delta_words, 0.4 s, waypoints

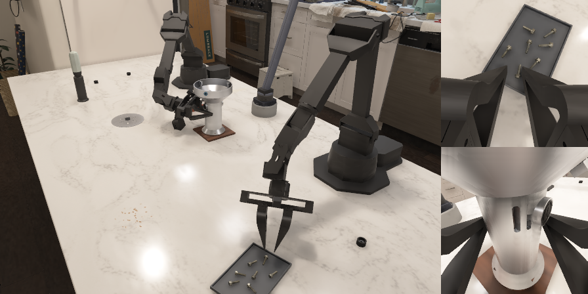R -28 481 1098, 94 13 -30, -31 1 -95, 60. L 103 527 517, -16 76 -63, -97 0 25, 18. Camera 565, 0 49 87, 100 0 0

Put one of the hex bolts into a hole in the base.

R right 0 tipaway 0 close 4 L left 9 down 17 near 2 ccw 1 close 2
